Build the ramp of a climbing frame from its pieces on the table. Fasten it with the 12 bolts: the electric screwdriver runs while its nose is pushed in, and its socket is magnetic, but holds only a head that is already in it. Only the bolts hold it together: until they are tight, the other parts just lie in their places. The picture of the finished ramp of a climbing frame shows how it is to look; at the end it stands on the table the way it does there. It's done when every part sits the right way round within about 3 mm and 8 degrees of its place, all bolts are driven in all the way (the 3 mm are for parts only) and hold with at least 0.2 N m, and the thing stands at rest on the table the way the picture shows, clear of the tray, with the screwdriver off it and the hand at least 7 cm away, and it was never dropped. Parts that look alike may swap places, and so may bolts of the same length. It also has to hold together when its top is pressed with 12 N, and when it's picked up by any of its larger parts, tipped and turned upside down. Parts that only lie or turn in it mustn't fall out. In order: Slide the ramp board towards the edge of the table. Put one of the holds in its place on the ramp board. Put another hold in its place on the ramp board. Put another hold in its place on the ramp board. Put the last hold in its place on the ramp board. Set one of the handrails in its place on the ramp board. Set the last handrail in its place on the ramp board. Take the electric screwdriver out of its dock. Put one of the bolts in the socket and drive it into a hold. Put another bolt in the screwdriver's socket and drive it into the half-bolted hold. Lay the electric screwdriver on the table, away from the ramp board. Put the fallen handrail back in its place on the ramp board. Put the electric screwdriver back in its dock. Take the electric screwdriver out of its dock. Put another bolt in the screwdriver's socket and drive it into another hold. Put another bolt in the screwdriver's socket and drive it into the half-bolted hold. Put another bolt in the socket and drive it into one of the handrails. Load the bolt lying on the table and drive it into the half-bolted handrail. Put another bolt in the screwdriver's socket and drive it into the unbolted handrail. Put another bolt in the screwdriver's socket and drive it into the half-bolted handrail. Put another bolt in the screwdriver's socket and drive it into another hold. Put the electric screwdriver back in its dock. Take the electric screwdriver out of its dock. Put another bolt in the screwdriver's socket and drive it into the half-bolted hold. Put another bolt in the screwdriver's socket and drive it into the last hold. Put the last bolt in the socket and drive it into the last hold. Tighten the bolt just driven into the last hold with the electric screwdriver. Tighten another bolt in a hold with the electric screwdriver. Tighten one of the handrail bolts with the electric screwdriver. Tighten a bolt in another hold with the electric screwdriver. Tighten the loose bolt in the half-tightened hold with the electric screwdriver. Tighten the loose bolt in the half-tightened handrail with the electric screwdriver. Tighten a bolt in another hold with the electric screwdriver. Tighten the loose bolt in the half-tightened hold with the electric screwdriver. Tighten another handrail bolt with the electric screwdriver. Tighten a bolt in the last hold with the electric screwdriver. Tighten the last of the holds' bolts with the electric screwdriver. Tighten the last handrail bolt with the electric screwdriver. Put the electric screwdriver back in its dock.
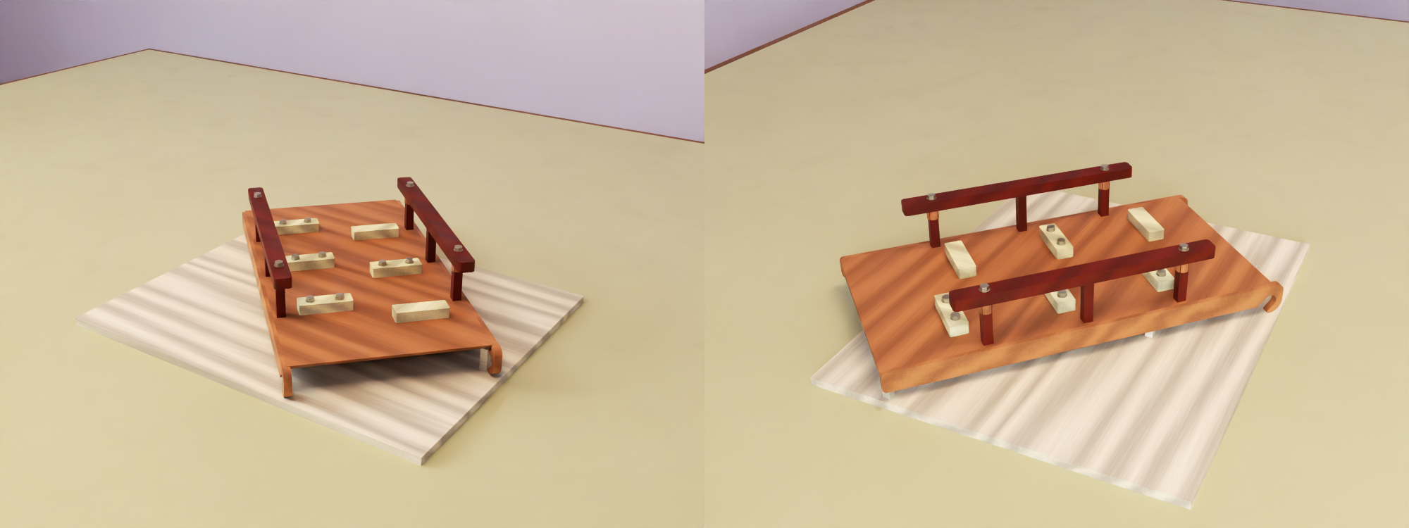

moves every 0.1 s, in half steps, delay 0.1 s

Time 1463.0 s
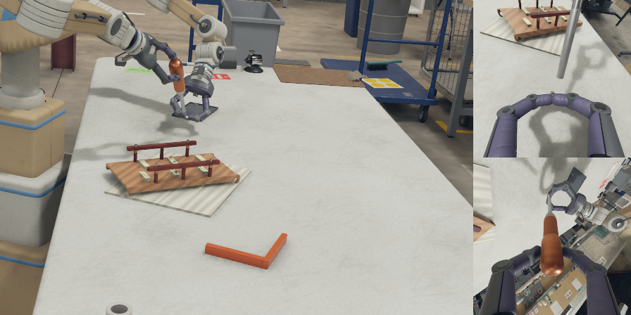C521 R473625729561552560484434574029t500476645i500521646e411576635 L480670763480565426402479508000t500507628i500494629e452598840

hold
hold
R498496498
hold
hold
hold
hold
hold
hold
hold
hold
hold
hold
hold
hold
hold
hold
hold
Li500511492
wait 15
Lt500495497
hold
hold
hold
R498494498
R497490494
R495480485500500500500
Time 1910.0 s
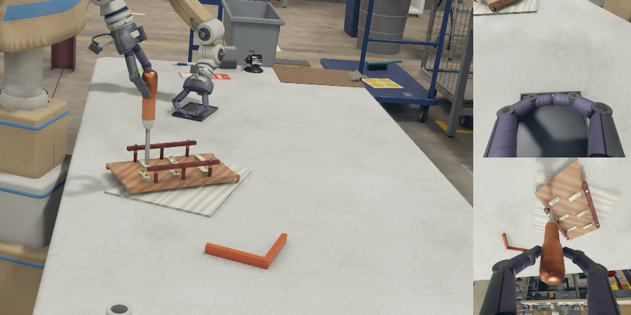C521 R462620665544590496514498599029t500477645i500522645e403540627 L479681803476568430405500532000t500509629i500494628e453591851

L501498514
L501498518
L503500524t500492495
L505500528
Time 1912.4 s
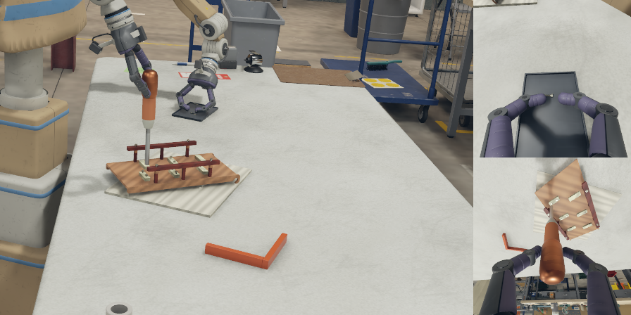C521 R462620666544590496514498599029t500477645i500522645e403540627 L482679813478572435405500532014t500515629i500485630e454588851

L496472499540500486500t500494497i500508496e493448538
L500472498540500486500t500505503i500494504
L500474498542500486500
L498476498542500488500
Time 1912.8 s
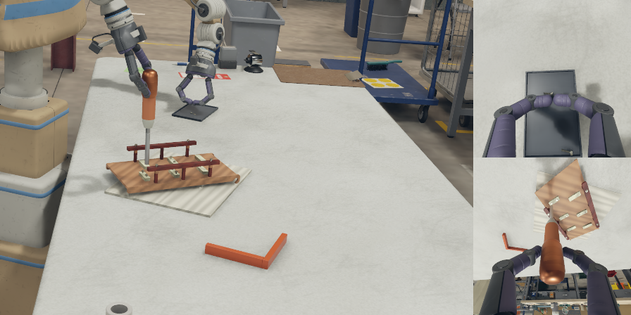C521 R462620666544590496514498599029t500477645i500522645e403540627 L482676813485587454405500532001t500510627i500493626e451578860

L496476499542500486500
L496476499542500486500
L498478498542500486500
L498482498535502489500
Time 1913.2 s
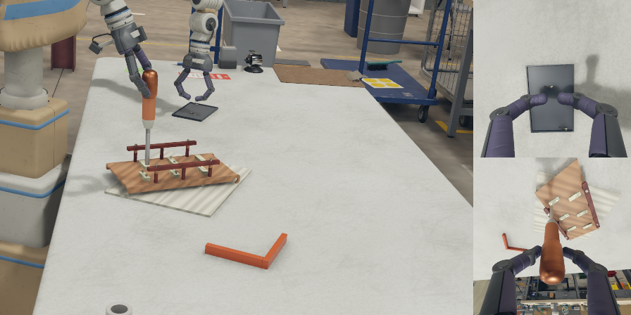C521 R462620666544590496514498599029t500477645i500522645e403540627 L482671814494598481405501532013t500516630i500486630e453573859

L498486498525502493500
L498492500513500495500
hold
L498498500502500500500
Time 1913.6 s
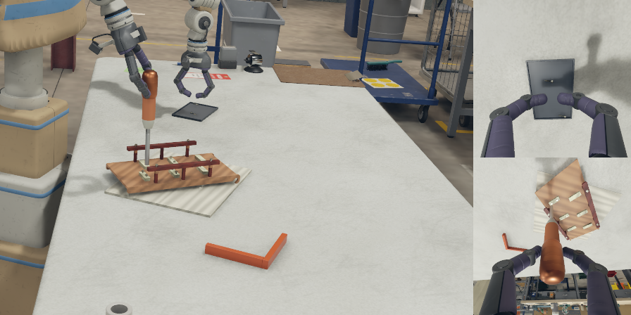C521 R462620665544590496514498599029t500477645i500522645e403540627 L483669814501600500405501532014t500516630i500485630e457572853

hold
L498496500
hold
hold
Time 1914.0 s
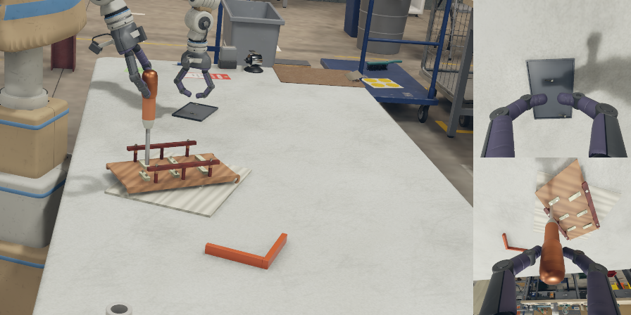C521 R462620666544590496514498599029t500477645i500522645e403540627 L483669814501600500405501532014t500516630i500485630e458572853

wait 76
Lt500498500i500501500
L498498500500504500500t500496498i500504498
L498500498500512500500t500494497i500508496
L498502498500530500500t500493496i500511494
L500502498500550500500i500508496e508494488
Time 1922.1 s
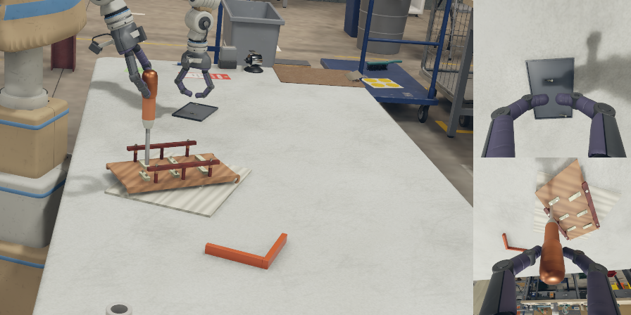C521 R462620666544590496514498599029t500477645i500522645e403540627 L483669814501600500407501536006t500512629i500489629e458572853

L501504496500568500500t500503503i500495504
L501506494500582500500
L501508496500586500500
L501506496500590500500
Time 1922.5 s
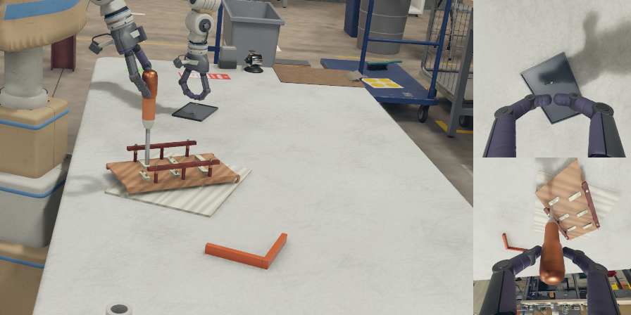C521 R462620666544590496514498599029t500477645i500522645e403540627 L483671814500600500431500572004t500511629i500490629e459571851

L499506494500590500500t500501500i500499500e510492486
L499506494498588500500
L499506496498588500500
L501504496500584498500
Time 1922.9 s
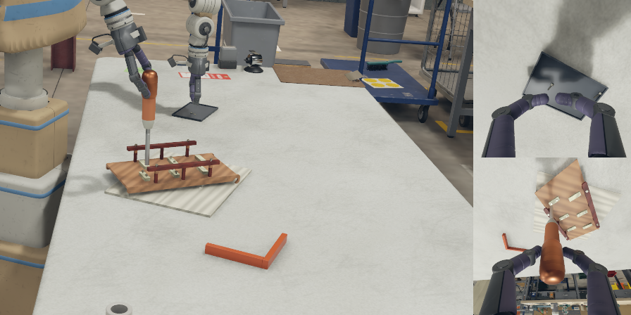C521 R462620666544590496514498599029t500477645i500522645e403540627 L484673813500600500480500598008t500513630i500488631e460570849

L501504494500576498500e509492482
L499504496500560500500
L500502498500538500500
L496500501500518500500
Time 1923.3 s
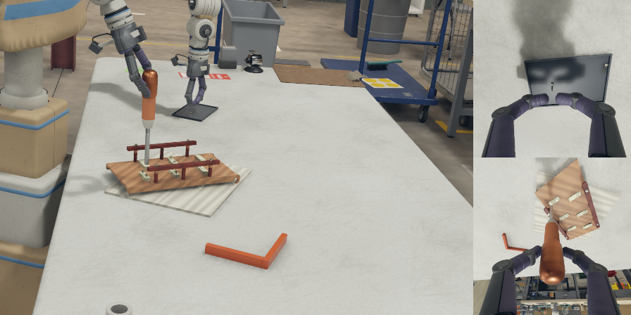C521 R462620665544590496514498599029t500477645i500522645e403540627 L485674812500600500540501592009t500513630i500488631e462569847

hold
hold
hold
hold
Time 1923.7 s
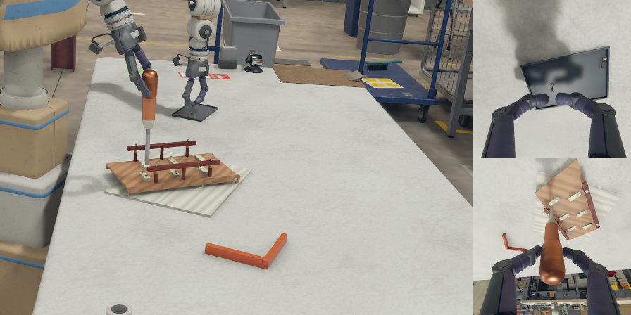C521 R462620666544590496514498599029t500477645i500522645e403540627 L484675812500600500548501588009t500513630i500488631e462569846

hold
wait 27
L498498500
L498506500500498500500
L498514498500496500500
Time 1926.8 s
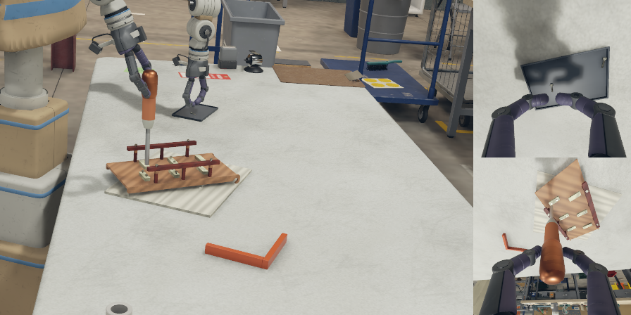C521 R462620666544590496514498599029t500477645i500522645e403540627 L485675812500600500547501588009t500513630i500488631e462569846

L498524498498494500500
L500528498498492500500
L498526498498492498500
L498516498500494498500
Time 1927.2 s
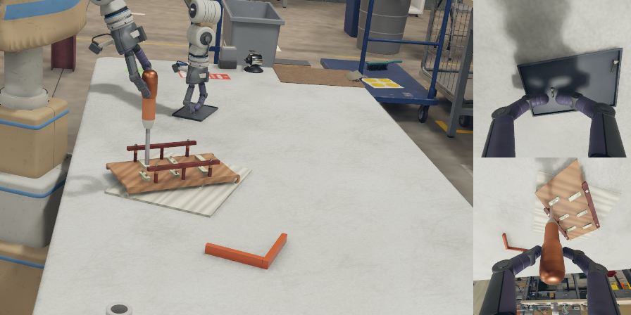C521 R462620665544590496514498599029t500477645i500522645e403540627 L485680811499600499544502590009t500513630i500488631e462572845

L498508498
Lt500499500i500501500
L498502500i500501500
Lt500498499i500504498
Lt500496498i500506497
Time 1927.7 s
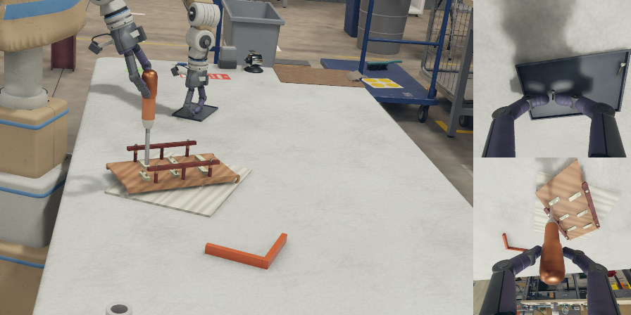C521 R462620665544590496514498599029t500477645i500522645e403540627 L485682811500600499541501591007t500512629i500488630e462574844

L496502501t500495498i500508496
Lt500494497i500510495
L498500500t500495498
Lt500494498i500509496
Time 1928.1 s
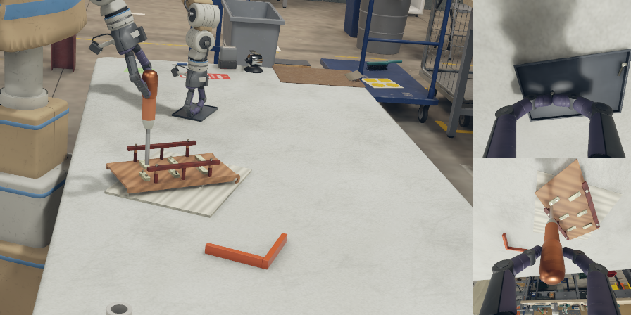C521 R462620666544590496514498599029t500477645i500522645e403540627 L485683811500600499541501591000t500508627i500493627e462574844

L498502498i500510495
Lt500494498
L496504499t500493497
R498494500
R496490501
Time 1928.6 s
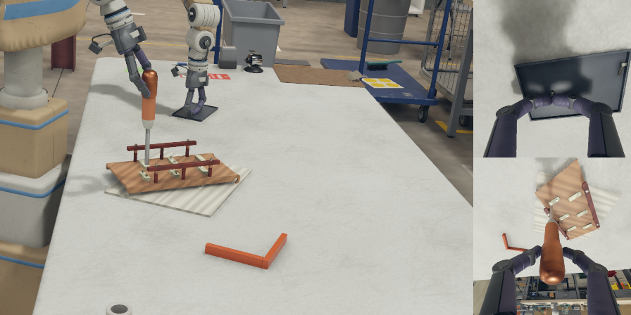C521 R462620665544590496514498599029t500477645i500522645e403540627 L485682811500600499541501591000t500508627i500493628e462574844

R496480503 L496500501
R499468504 L496496501
R500458510504498499500 L496490501
R500456520508496499500 L496486501i500511494
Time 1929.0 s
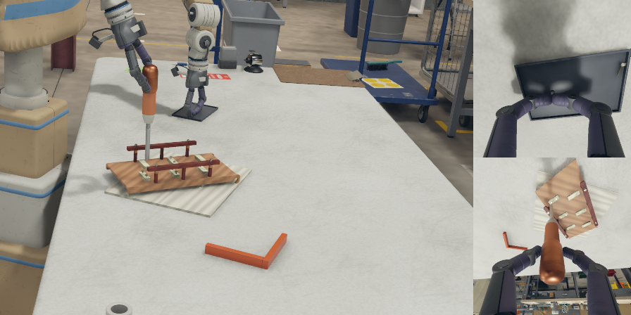C521 R462616666544590496514498599029t500477645i500522646e403538628 L485682811500600499541501591000t500508628i500493629e462574845

R500464535513494495500 L498486500i500512493
R505476548517494495500 L500484498500498500500t500493496
R508490555521492494500 L497472494500492500500
R510498563525490493500 L497462484500480502500
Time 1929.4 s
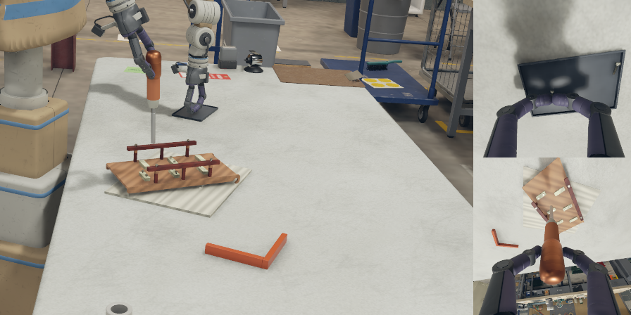C521 R463611672546589505510490599029t500477645i500522646e401536627 L485680811500600499541501591000t500507628i500494629e461573845

R510502563525490491500 L496460466502456502500
R508504566525490491500 L496466448503430506500e517494462
R508508566527490491500e507534497 L496476438501410514500
R510510565526490489500 L498484433498398523500
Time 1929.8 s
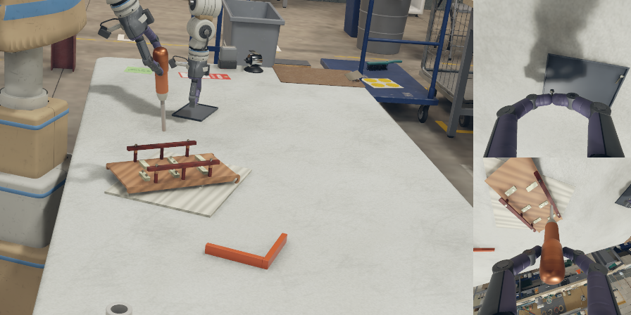C521 R466612686549584523502473596029t500477645i500522646e403542626 L484673805499600499512501599000t500507629i500494629e463571843

R511510567526490487500 L499488431492390532500
R509512570524490487500 L498492433484386536500
R509512570524490489500 L496494436476388537500
R511514571526492487500 L494494436470390536500
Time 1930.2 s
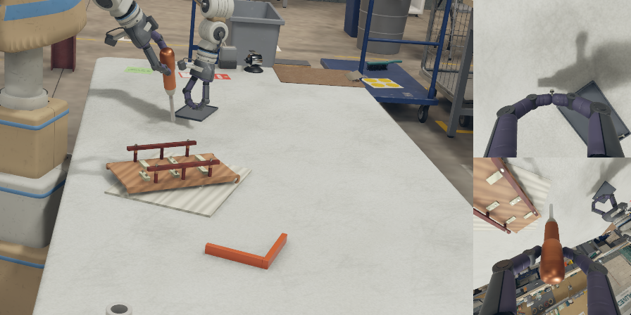C521 R469615702554573542492455589029t500477645i500522646e405550626 L483671789481597483433500574000t500507629i500494629e465575835

R511516571526492487500 L496494438466400533500
R509520571524492487500e517560515 L498494435463414529500e468546545
R508522566520494488500 L498496435460440526500
R508526555517496491500 L498496437459464522500
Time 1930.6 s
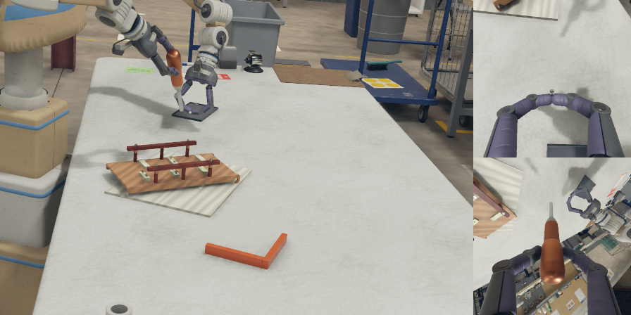C521 R472619717556561556484442580029t500477645i500522646e408562628 L483670774482584449402490518000t500507628i500494629e460585842

R507528546511498494500 L497496443463480519500
R505528538507498495500 L497496452468490514500
R503524526 L496496470479496508500
R501518518 L495496483489498504500
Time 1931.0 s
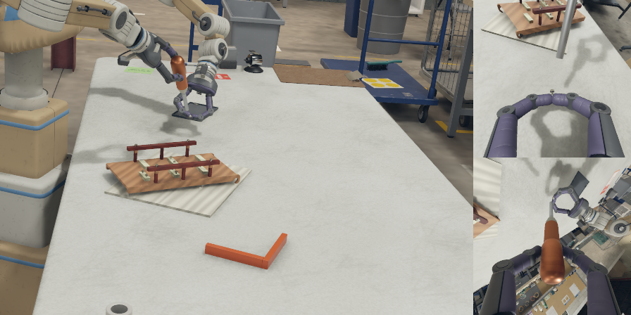C521 R475625726558555561480438575029t500477645i500522646e412572633 L483669763480567429402480509000t500507628i500494629e457592841

R498508511
hold
L498496500500500498500
hold
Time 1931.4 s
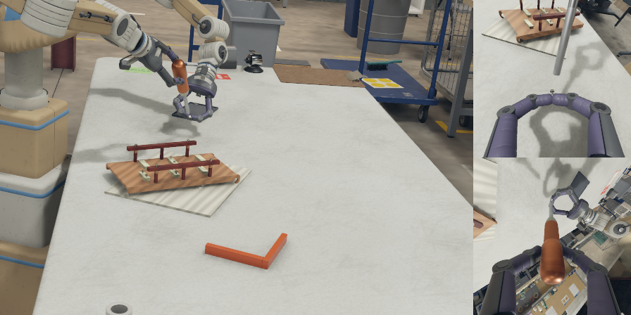C521 R475627728558554561480437575029t500477645i500522646e413575635 L482669762479565427403479509000t500507628i500494629e456594840

hold
Lt500494496
hold
R498496500
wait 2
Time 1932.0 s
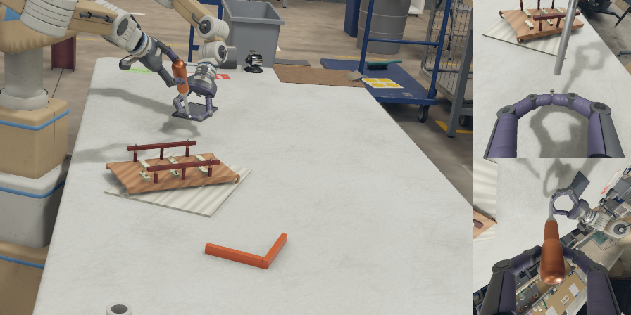C521 R475627728558554561480437575029t500477645i500522646e413575635 L482669762480565426403479509000t500507628i500494629e456594840

hold
hold
hold
hold
hold
hold
hold
hold
hold
hold
hold
hold
hold
hold
hold
hold
hold
hold
hold
Li500512492
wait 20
Lt500494497
hold
hold
Li500512491
Lt500494496
hold
hold
hold
hold
hold
hold
hold
hold
hold
hold
hold
hold
hold
hold
hold
hold
hold
hold
L496496499
L495492495
L494488491
L495484485
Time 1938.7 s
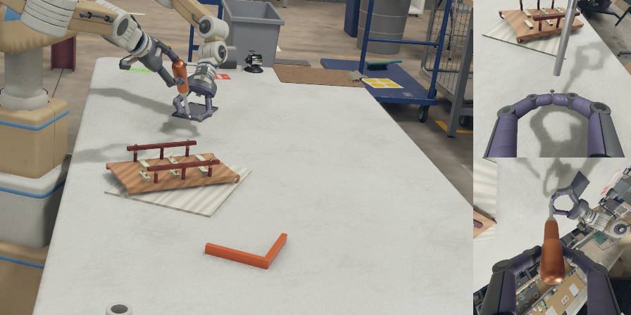C521 R475627728558554561480437575029t500477645i500522646e413575635 L482669761480565426403479509000t500507629i500494629e456594840

L495482483
L493482485
L494486491
L497488494
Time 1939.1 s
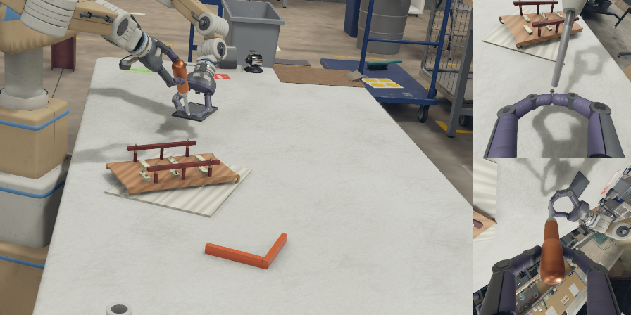C521 R475627728558554561480437575029t500477645i500522646e413575635 L482666758480565427403479509000t500507629i500494629e457593840

L497490494
hold
hold
hold
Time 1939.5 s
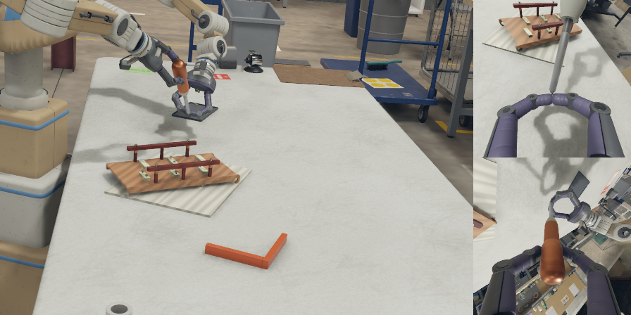C521 R475627728558554561480437575029t500477645i500522645e413575635 L482665757480565426403479509000t500507629i500494629e457593840

hold
hold
hold
hold
Lt500494497
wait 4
L498494498500502498500
L498494498499502496500
L498496498499506492500
L498496498495512487500
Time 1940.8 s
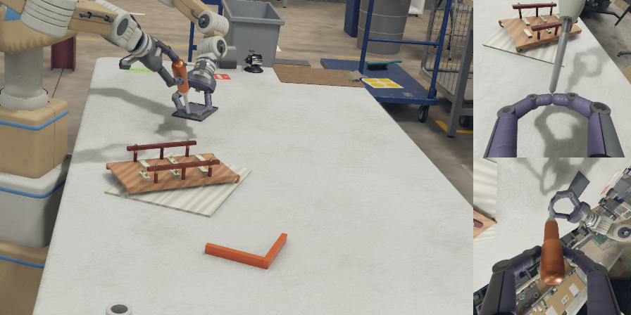C521 R475627728558554561480437575029t500477645i500522645e413575635 L482665757480565426402481510000t500507629i500494629e457593840

L498496498495514483500
L498496498497514482500
L498496498497514482500
L500496498495514485500
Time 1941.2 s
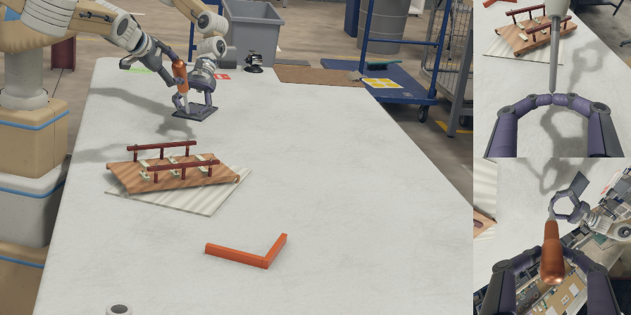C521 R475627728558554561480437575029t500477645i500522645e413575635 L482665757480565427402493520000t500507629i500494629e457592841

L498496498496510489500
L498496498499506492500
hold
hold
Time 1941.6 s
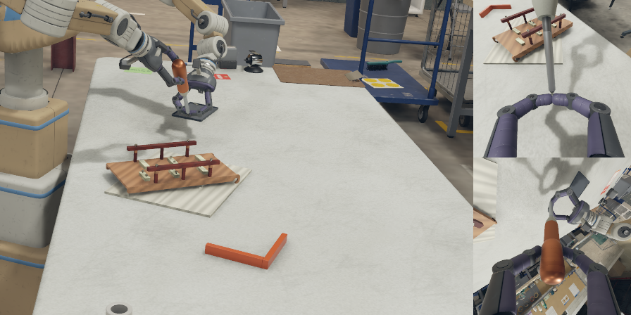C521 R475627728558554561480437575029t500477645i500522645e413575635 L482665757480564426403500526000t500507629i500494629e457592841

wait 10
R498498500501502504500 L496496499
R500496500501506508500
R500496500503514516500
R502494502505524526500
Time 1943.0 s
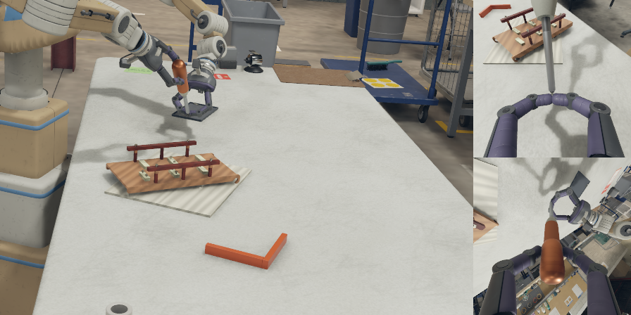C521 R475627728557556560484436575029t500477645i500522645e413574635 L482665757480565426403500526000t500507629i500494629e457592841

R504494501506532533500
R506494501507534535500 L498494498
R504494499509534535500e527468538
R504496499509534535500 Li500512490
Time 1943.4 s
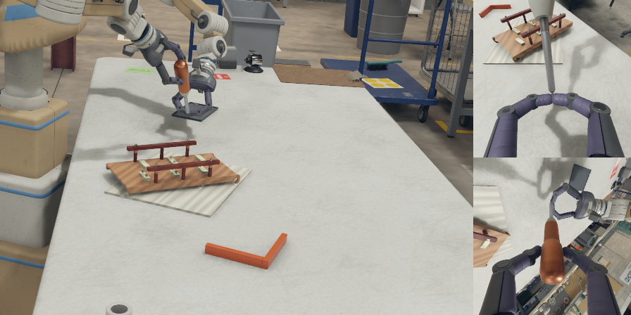C521 R476627728556565552511433573029t500477645i500522645e418570640 L482665757480565426403500526000t500507629i500494629e457592841

R500498500509534537500
R500496500509536537500
R498496500509536537500
R498498500509534535500 L496496499
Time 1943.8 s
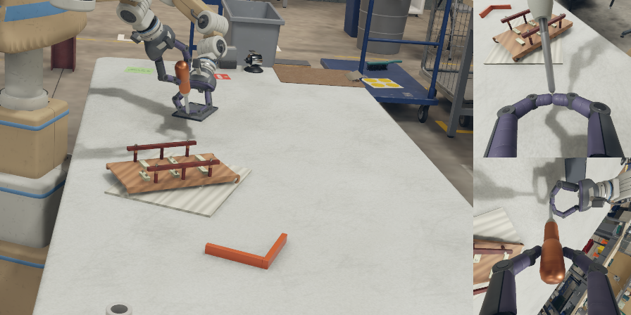C521 R477627728548577542548436561029t500477645i500522645e423565647 L482665757480565426403500526000t500507629i500494629e457592841

R498496498511534535500
R497496496510534533500
R497496496507528527500
R498496498505520517500 L498496498
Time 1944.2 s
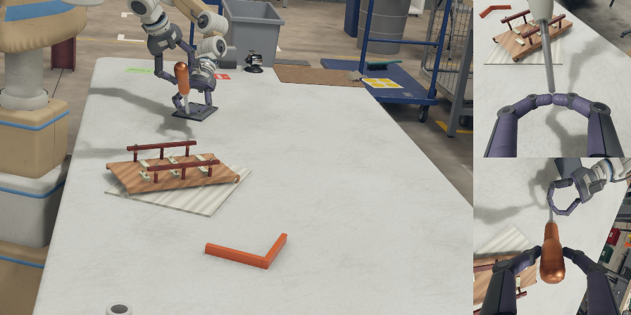C521 R477628727538584538574448542029t500477645i500522645e425563653 L482665757480565426403500526000t500507629i500494629e457592841

R498496498504512509500t500523490
R496496499
R496496501500500500500
hold
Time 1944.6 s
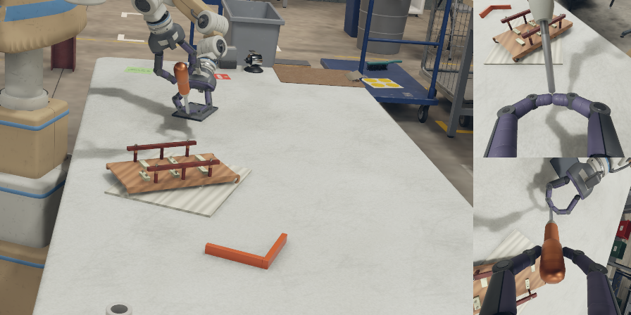C521 R477628727535586537580452535029t500477645i500522645e426562655 L482665757480565426403500526000t500507629i500494629e457592841

R498496498
L498498500
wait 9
L496496499
hold
L498498498t500496498i500508494
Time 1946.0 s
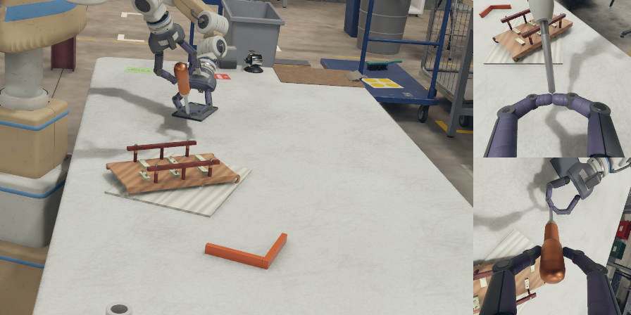C521 R477628727535586537580452536029t500477645i500522646e426562655 L482665757480565426403500526000t500507629i500494629e457592841

L498498498t500499500i500502499
Lt500502500i500498500
Lt500504500i500496500
Lt500507500i500493500
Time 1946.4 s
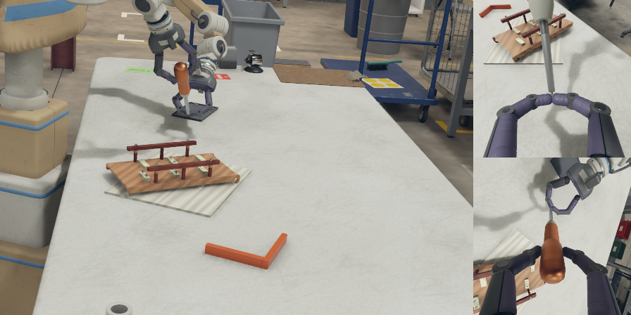C521 R477628727535586537580452536029t500477645i500522646e426562655 L482665757480565426403500526000t500508629i500493630e457592841

Li500493501
Lt500504501
hold
hold
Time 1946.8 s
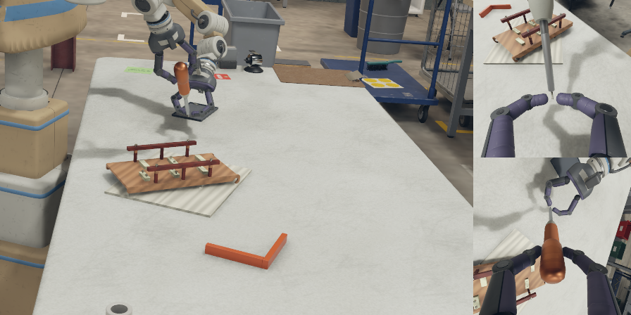C521 R477628727535586537580452536029t500477645i500522646e426562655 L482665757480565426403500526011t500514629i500487630e457592841

Lt500501500
Li500499500
hold
hold
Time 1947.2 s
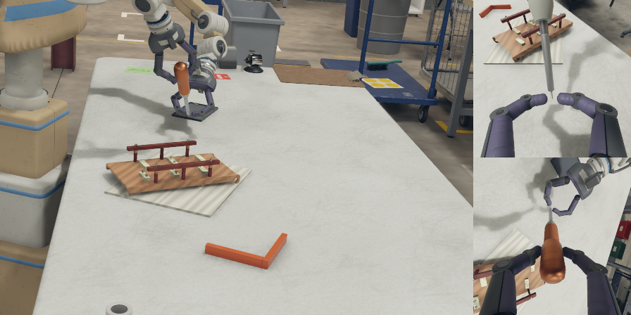C521 R477628727535586537580452536029t500477645i500522646e426562655 L482665757480565426403500526013t500515630i500485630e457592841

hold
hold
hold
hold
